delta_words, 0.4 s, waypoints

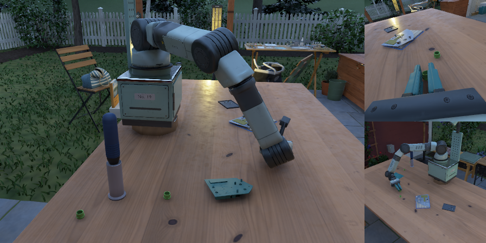R 327 450 898, 29 34 89, 95 0 -31, 16. Camera 1241, 0 38 93, 100 0 0

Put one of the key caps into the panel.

R left 2 down 1 near 1 tipaway 1 close 7
